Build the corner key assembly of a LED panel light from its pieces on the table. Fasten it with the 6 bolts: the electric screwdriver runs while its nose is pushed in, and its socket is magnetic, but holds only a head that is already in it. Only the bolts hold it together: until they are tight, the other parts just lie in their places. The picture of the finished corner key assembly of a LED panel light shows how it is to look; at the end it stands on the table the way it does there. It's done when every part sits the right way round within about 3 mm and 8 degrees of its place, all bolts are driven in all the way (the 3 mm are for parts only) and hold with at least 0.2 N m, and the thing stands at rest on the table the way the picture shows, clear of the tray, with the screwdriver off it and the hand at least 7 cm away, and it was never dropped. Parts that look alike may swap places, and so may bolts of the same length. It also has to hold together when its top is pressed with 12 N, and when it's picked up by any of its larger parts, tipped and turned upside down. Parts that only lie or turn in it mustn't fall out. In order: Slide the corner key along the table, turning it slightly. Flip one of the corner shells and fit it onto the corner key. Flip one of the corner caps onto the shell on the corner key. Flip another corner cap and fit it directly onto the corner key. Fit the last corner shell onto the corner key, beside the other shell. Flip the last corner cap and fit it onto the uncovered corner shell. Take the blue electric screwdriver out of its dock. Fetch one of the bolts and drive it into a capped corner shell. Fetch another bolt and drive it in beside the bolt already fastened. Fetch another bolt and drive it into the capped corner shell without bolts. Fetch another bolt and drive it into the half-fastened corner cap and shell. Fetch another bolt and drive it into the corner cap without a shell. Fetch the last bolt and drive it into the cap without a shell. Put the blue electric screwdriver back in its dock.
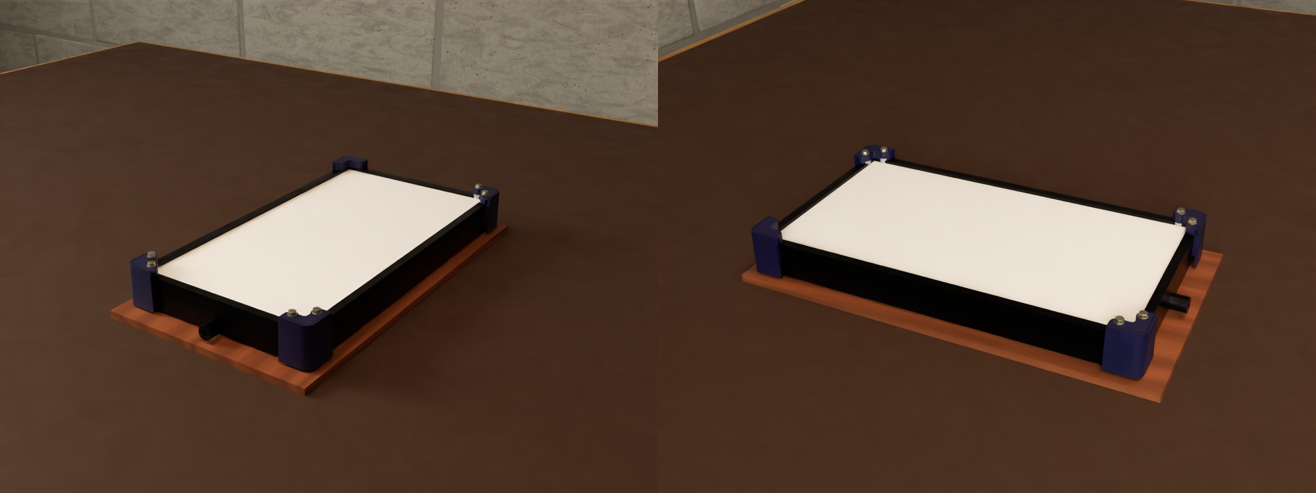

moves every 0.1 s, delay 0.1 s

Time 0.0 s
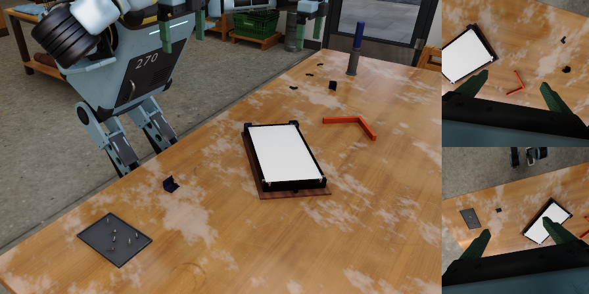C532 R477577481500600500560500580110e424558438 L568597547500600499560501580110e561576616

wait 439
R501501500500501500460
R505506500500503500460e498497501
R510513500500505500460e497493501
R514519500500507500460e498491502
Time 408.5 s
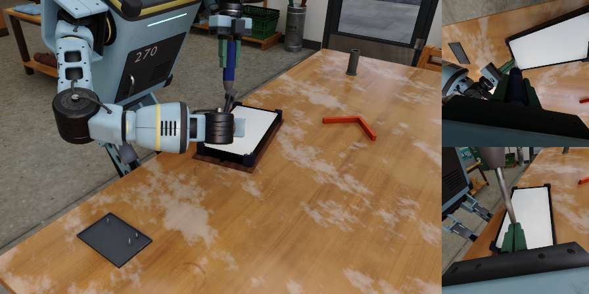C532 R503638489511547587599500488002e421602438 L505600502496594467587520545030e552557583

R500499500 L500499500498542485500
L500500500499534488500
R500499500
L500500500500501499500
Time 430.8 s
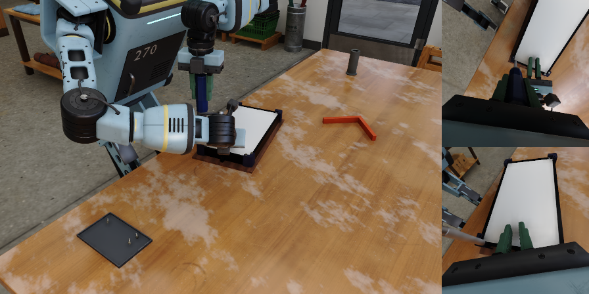C532 R504653491509564576599500488016e424603440 L486616488499600499597501475030e530563552

hold
hold
hold
hold
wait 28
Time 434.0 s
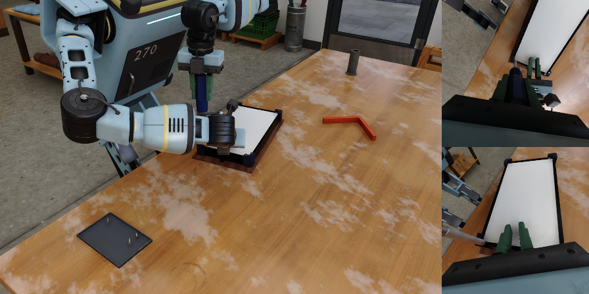C532 R504653491509564576599500488016e424603440 L486616488499600499597501475030e530563552

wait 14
L500503500
L500500500
L500495500
L500490500
L500484500
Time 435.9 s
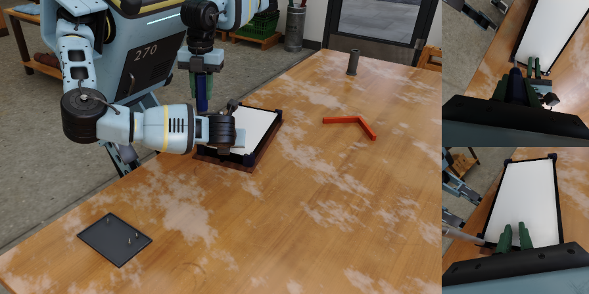C532 R504653491509564577599500488016e424603439 L486615488499600499597500475030e530563552

L500479500
R500500500 L500479499e497487501
R500493499 L501484500
R499485498500501501500 L500490500
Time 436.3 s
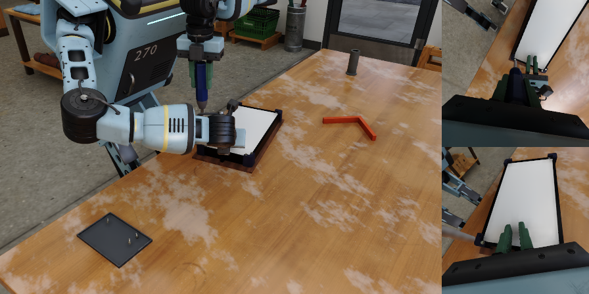C532 R504653490509564576599500488016e424603439 L486607488500600499597500475030e529559552

R497479495499503503500 L500494500
R493480490497505506500
R488487483496508509500
R485494478495510512500 L500500500
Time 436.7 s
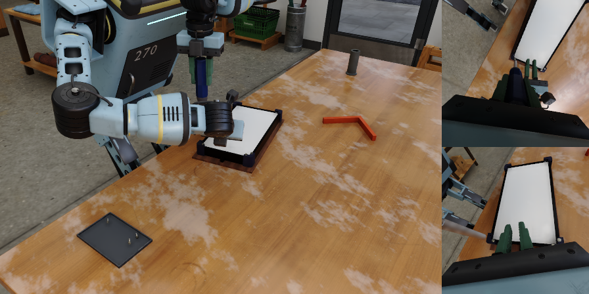C532 R501645487510567574598506482016e421598437 L486605488500600499597500475030e529557553

R484499476495511513500
R483501476494512513500
R483502476494513513500e484485495
R483502475494513512500
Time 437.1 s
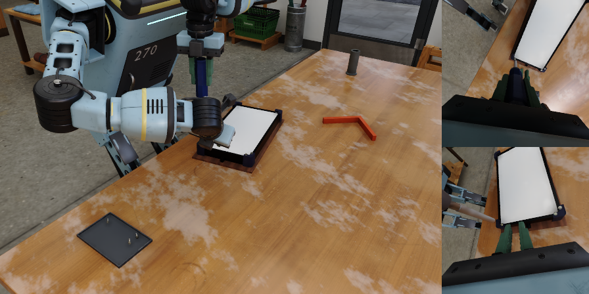C532 R494645477508574567591522464016e414593435 L486605488500600499597500475030e529557553

R483502474494513512500
R483502476494513512500
R484501476494514511500
R484501476494514510500
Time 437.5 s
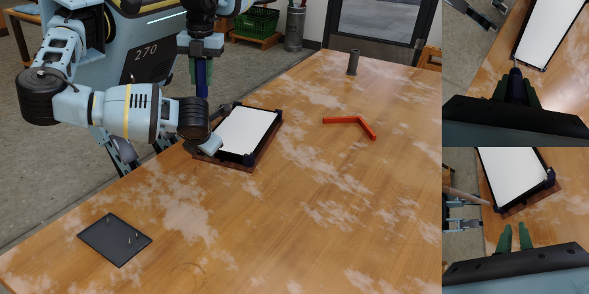C532 R486646464507582557573534441016e406587433 L486605488499600499597500475030e529557553

R483501475494514510500
R483501475494515510500
R483502475493515510500
R484501475493515509500
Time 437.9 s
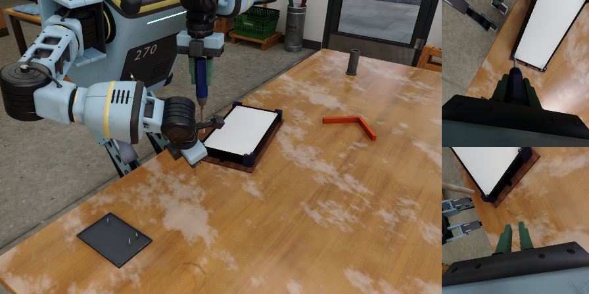C532 R479646455507587549555537426016e401584432 L486605488500600499597500475030e529557553

R483501476494515509500e487491500
R483501476494515508500
R483501475493516508500
R482501475493516508500
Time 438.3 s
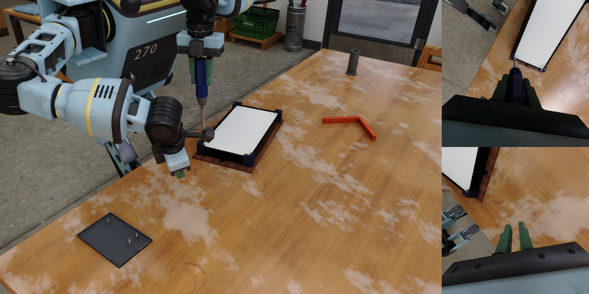C532 R472646444505592539531535412016e395581432 L486605488499600499597500475030e529557553

R483500476494516507500
R483501476494516506500
R483502476493516506500
R484501475493516506500
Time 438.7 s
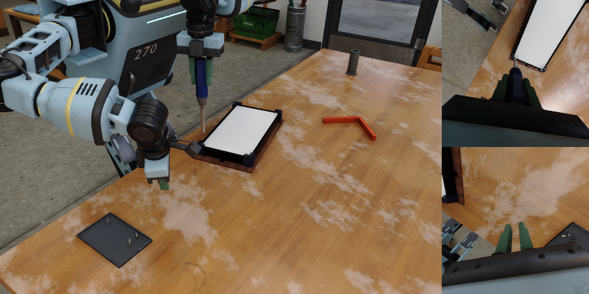C532 R464647433504596528504528404016e389579433 L486605488499600499597500475030e529557553

R484501475493517505500
R483501475493517504500
R483501475493517504500
R483500476493517504500
